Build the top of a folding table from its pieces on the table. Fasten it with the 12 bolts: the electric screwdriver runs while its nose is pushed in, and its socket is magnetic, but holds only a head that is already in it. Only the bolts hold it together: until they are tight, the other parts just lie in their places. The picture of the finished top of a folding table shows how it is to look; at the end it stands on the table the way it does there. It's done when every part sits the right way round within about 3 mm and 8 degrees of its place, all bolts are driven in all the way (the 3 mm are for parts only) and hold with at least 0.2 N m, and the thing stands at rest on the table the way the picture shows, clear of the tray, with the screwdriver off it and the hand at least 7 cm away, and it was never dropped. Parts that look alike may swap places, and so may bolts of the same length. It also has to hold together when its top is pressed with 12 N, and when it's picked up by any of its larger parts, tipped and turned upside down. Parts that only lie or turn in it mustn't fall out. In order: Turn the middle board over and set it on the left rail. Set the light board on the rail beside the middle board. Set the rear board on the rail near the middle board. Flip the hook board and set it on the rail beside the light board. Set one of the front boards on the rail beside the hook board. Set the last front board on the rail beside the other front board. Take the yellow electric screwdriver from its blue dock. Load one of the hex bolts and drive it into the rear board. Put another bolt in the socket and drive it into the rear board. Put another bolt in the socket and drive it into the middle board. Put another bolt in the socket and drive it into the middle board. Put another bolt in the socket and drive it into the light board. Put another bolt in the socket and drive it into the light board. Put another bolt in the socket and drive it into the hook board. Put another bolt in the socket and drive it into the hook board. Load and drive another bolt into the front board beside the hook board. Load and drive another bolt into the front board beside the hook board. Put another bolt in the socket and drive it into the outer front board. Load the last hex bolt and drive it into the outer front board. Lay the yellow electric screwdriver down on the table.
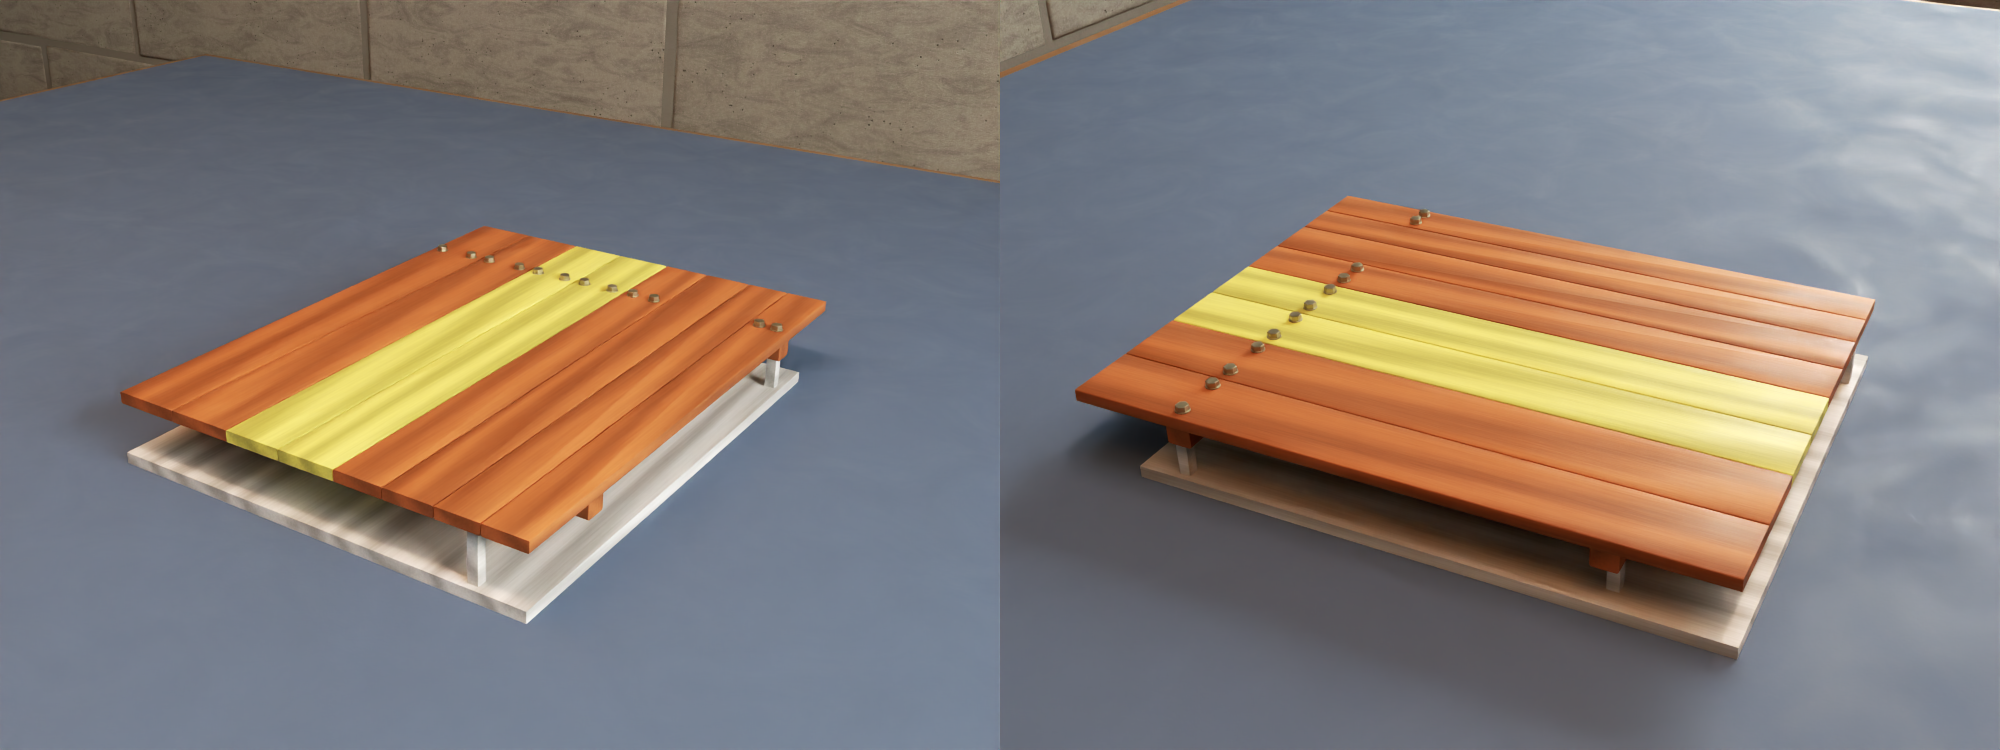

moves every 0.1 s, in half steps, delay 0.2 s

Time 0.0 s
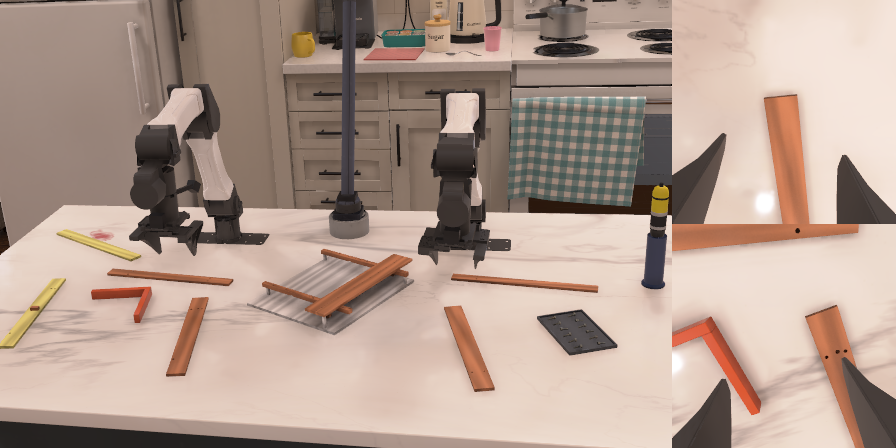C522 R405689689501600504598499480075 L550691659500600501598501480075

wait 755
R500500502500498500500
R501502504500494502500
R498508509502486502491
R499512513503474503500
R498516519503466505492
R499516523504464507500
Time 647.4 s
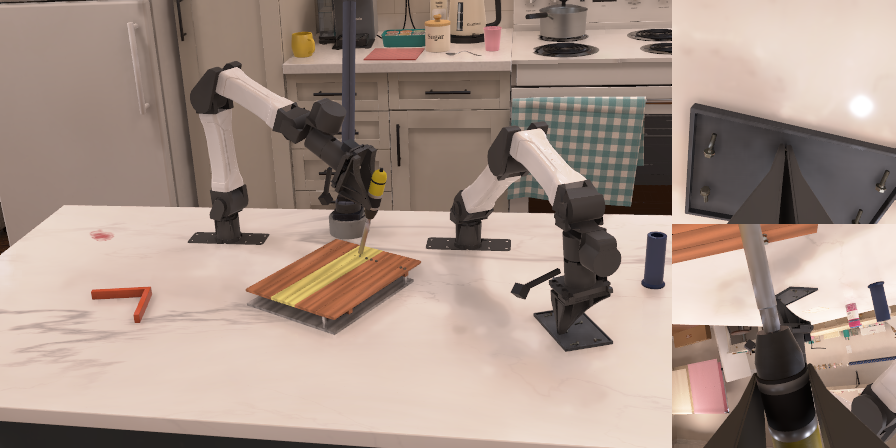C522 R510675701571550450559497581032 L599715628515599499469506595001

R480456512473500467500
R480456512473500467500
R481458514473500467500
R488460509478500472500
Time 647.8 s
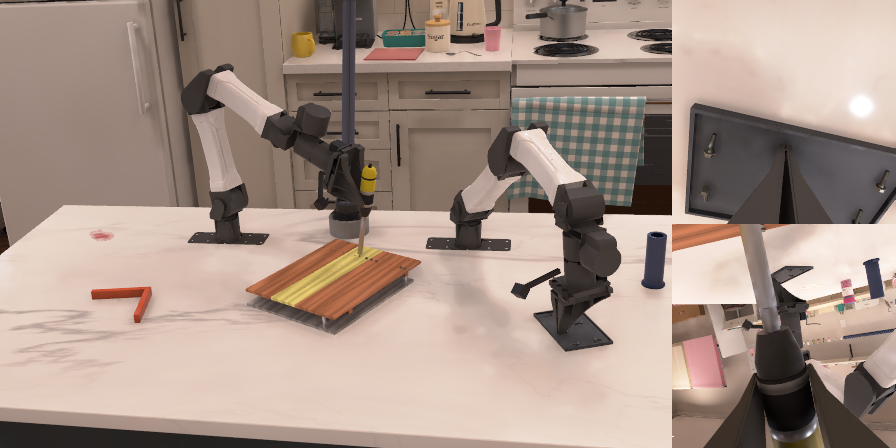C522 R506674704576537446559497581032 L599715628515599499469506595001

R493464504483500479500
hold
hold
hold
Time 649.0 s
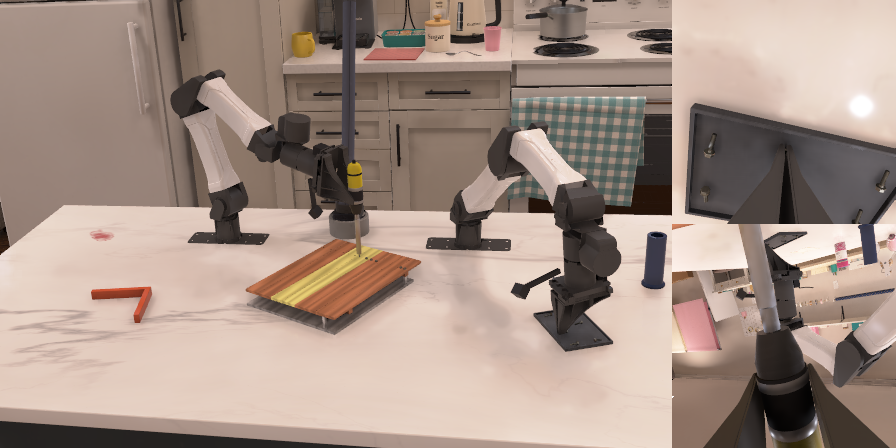C522 R502674707580522443559497581032 L599715628515599499469506595001

hold
hold
hold
hold
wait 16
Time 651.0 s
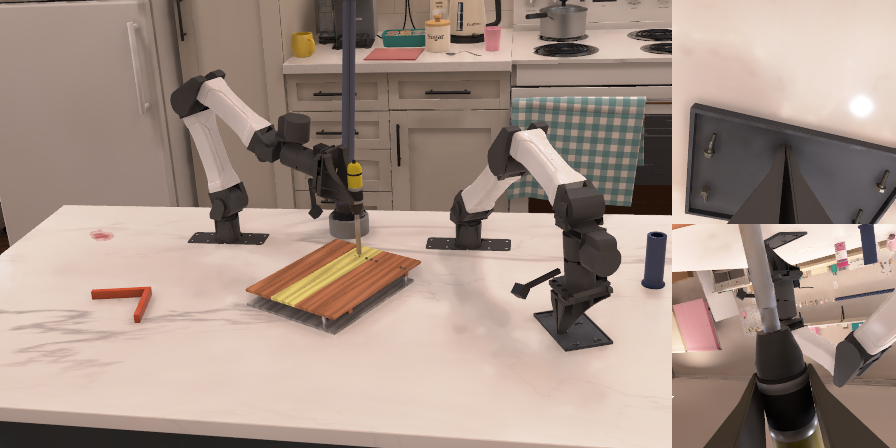C522 R502674707580522443559497581032 L599715628515599499469506595001

hold
hold
hold
hold
hold
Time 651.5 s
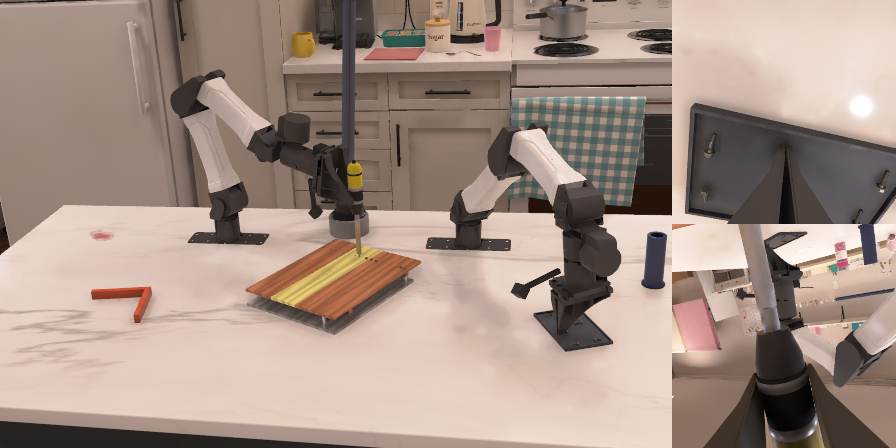C522 R502674707580522443559497581032 L599715628515599499469506595001

hold
hold
R505464495
R505468497 L500492498
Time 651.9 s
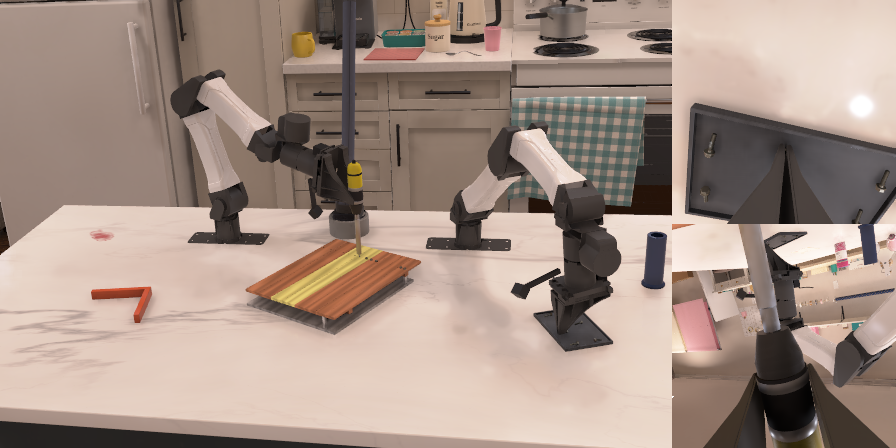C522 R502674707580522443559497581032 L599715628515599499469506595001

R504478499492500493500 L495486495498502500500
R495504503500500502500 L485478487494508501500
R488536511508500510500 L470476476489516504500
R477568519516500519500 L451480470483526508500
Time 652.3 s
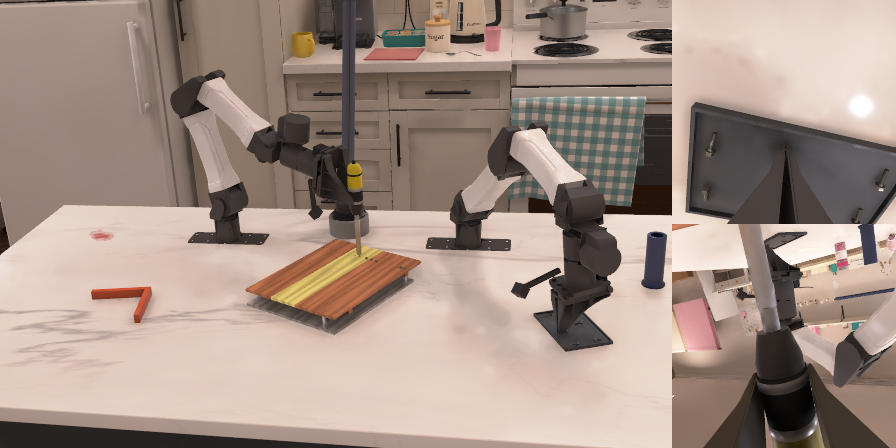C522 R502675708580522443558497581032 L599714628515599499469506595001

R467600526525500530500 L441484463477530507500
R459630539533500538500 L437484462475532507500
R447662550541500549500 L437484464477534507500
R433688559549500557500 L438484466477534507500
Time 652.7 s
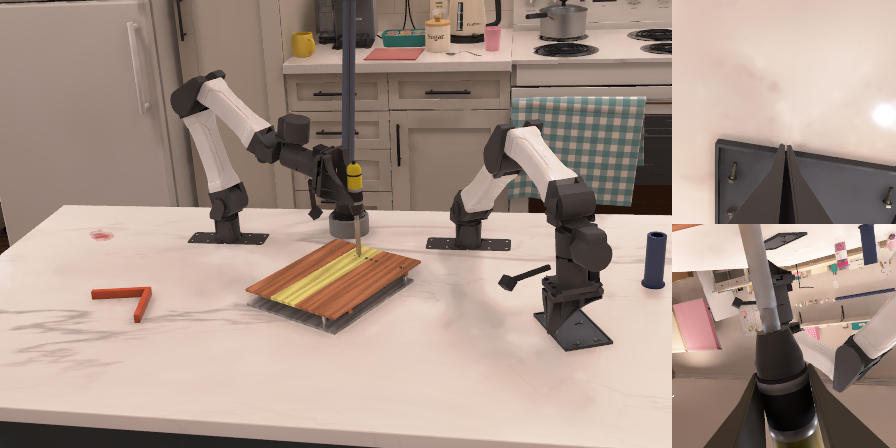C522 R501675707579522444558498581032 L591712622510599488483514598001

R420704568555500564500 L435484471477534505500
R419704570556500564500 L433482475477534505500
R422704574 L434480477477532505500
R422704576 L436478479477532505500
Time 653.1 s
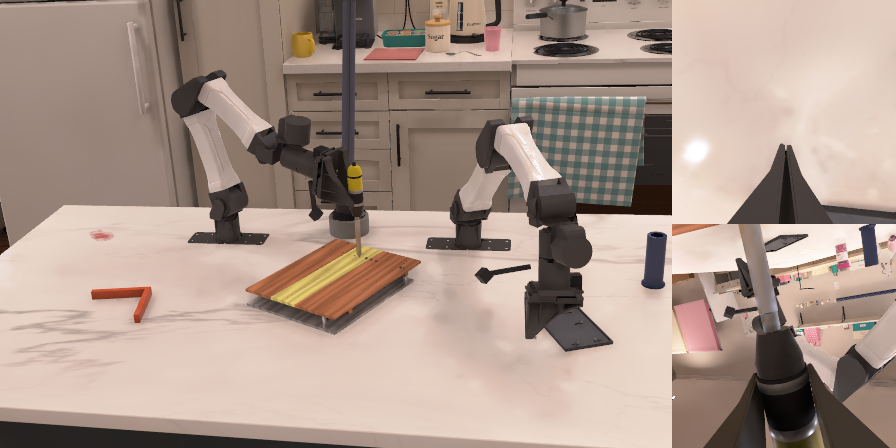C522 R501677707579524443559499581032 L578710616500596472504528596001

L437478481474534503500
L437478483474534503500
L438478487476534503500
L436476489474534503500
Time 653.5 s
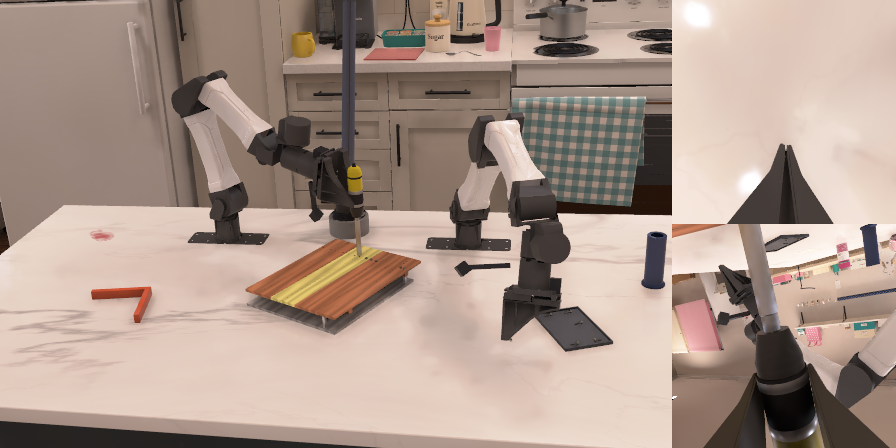C522 R501678707579524443559499581032 L566707612490590458524543587001

R420704574 L437476493474532503500
L437478493474532503500
L439478492474532501500
R420702576 L440478498474532501500
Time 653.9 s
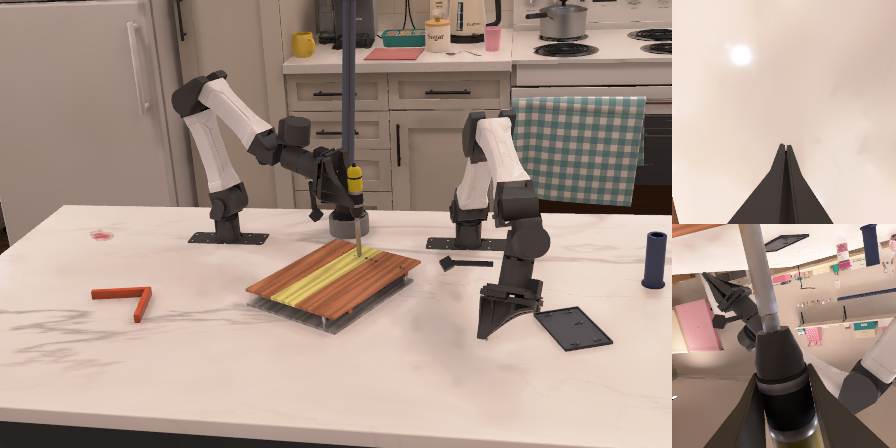C522 R501678707579524443559499581032 L553703610477582448540556572001

L437476503474534501500
L438474505474534501500
R420704576 L438474507473532500500
L439474511473530500500
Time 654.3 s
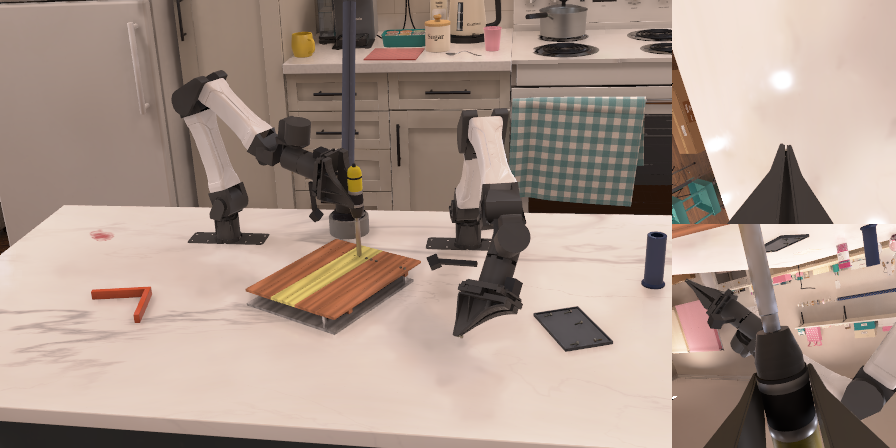C522 R501678707579524443559499581032 L542700609464573442553567552001

L440474517472532502500
L443472518472532502500
L445470520471530500500
R420704576 L445468522471530500500
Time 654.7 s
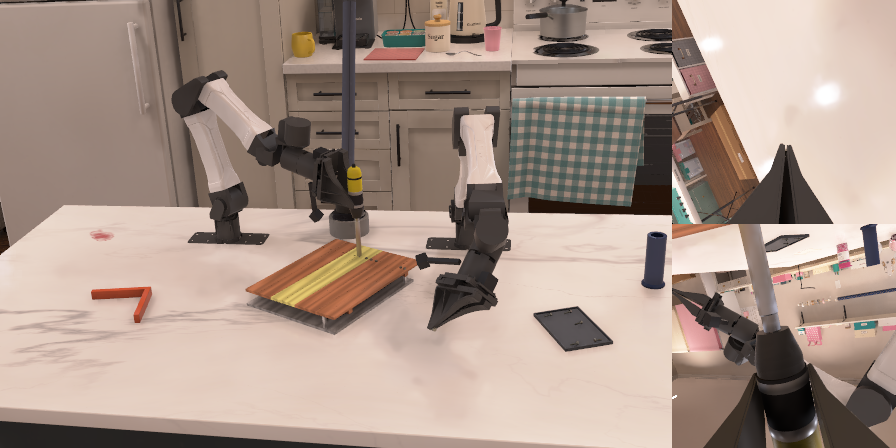C522 R501678708579524443559499581032 L530696611451563439561574527001

L448470523472530502500
R420704576 L448472525470530502500
L449476527469530500500
L449476529471530500500
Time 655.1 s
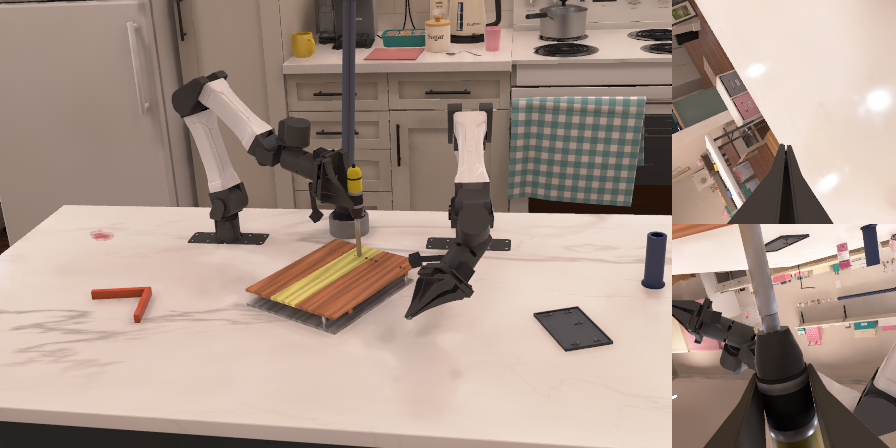C522 R501678708579524443559499581032 L519692615439551440564577501001

R418704575 L451476529469530500500
L450474533470528502500
R420704576 L451476537470528502500
L453474539470528502500
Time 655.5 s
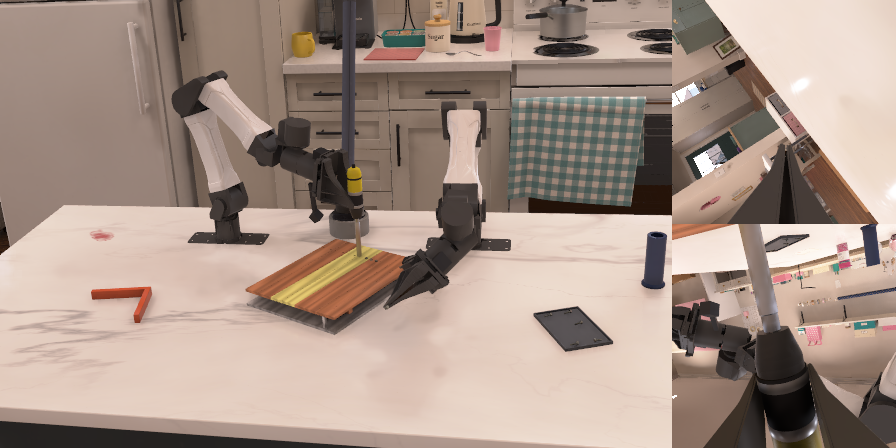C522 R501678707579524443559499581032 L510688620427540445561575473001

L459474537467528501500
R420704574 L462474541468528503500
L462476545468528503500
R420704574 L463478547468526503500
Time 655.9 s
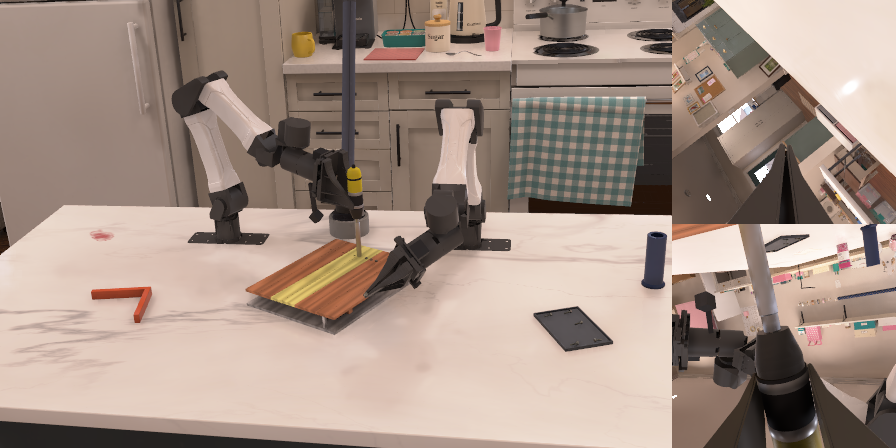C522 R501678708579524443559499581032 L501684627417529452553567449001

L463478547468526503500
R420704576 L463476549468526503500
L465474548466526505500
L466474550466526505500
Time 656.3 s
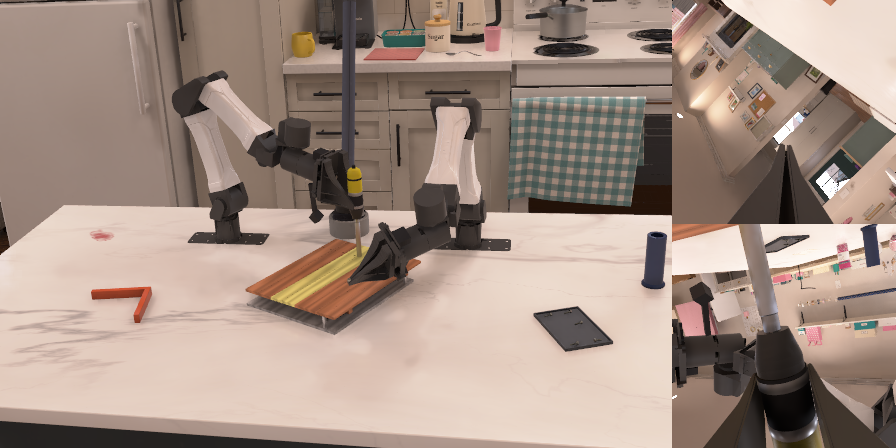C522 R501679707579524443559498581032 L494681634410520461543557430001

R420704576557498566500 L468476550466526505500
L472476553468524505500
R420704576 L480478551470522504500
L486484540477516505500
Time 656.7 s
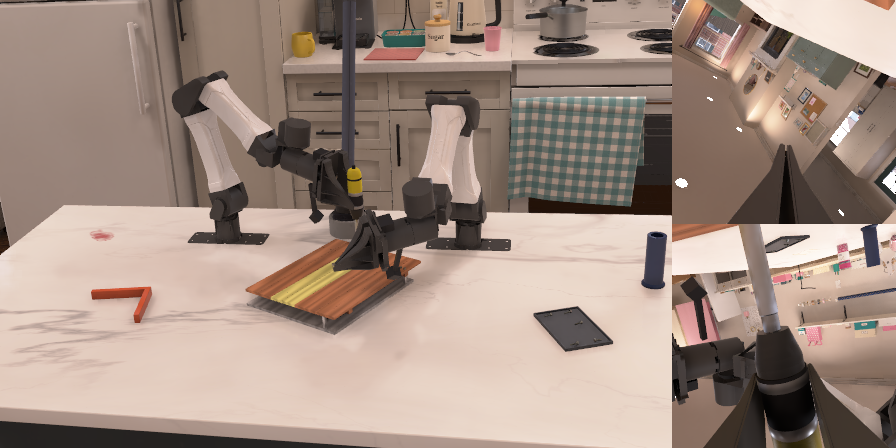C522 R501679708579524443559499581032 L487677645403510476526538411001

R424698573554498562500 L491490524482512504500
R438676562548500553500
R451650549542500544500
R463620538534498536500 L499494504
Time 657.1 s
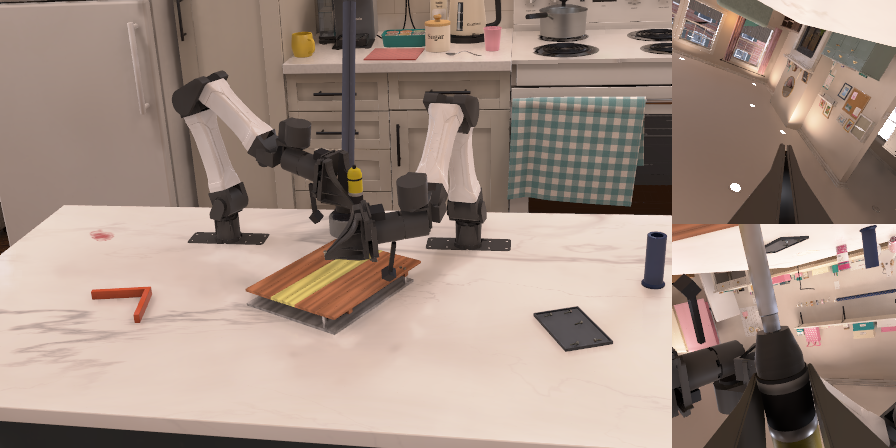C522 R501679708579524443559499581032 L484674651401504485515526405001

R475592528526498527500
R488560519518498519500
R494532509508500510500
R501506504502500502500
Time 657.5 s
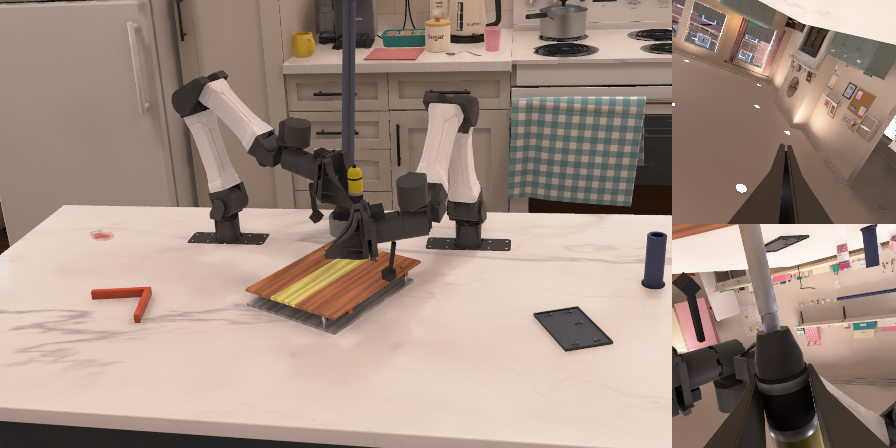C522 R502677708579522443559499581032 L483674652401504487514524404001

R504488499497498497500
R504486499497498497500
hold
hold
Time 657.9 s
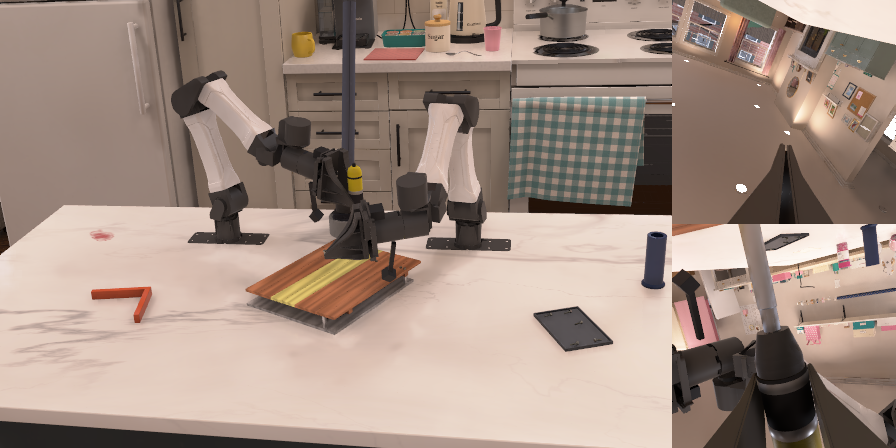C522 R502676708579521443559498581032 L483674652401504487514524404001

hold
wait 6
R507486496500500498500
R511484494503500503500
R517484486506500509500
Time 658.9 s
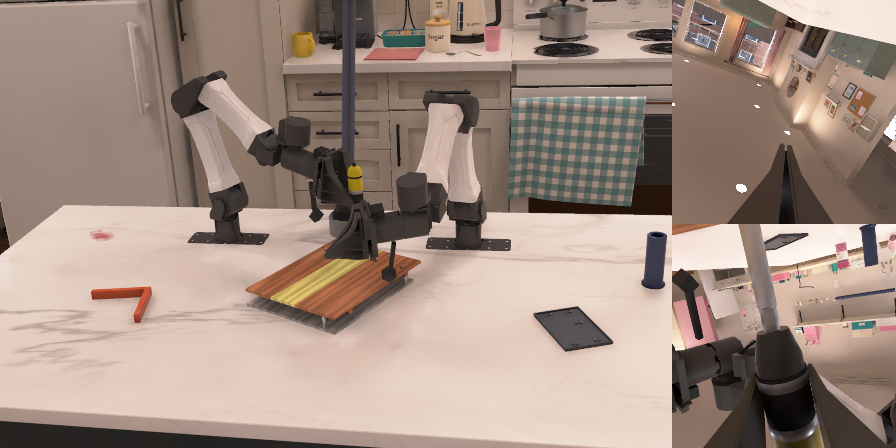C522 R502676708579521443559498581032 L483674652401504487514524404001

R525482482511500514500
R530484477514498519500
R535486474517498521500
R537484474514500519500
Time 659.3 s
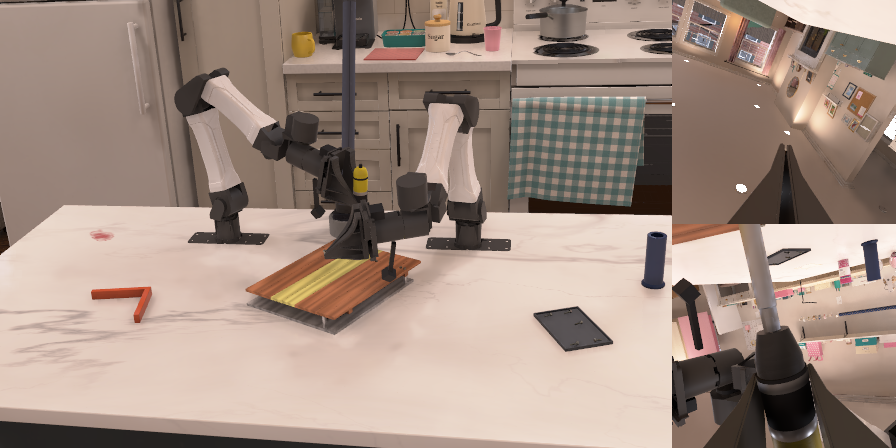C522 R504676706577531445559498581032 L483674652401504487514524404001

R536482468514500517500
R536478468511500514500
R539472471508500510500
R533462473
